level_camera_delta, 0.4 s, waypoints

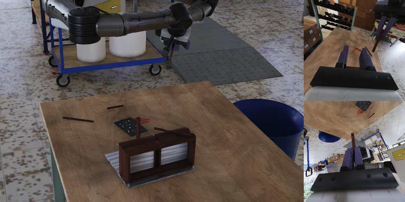R 95 626 1652, -5 80 60, -97 -17 15, 8. L 134 664 1752, 40 12 -91, -91 -5 -41, 32. Base. Camera 1174, 1 46 89, 100 -2 0

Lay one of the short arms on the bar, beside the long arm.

R550472534511455485492 L499477510490506489500 B500500500
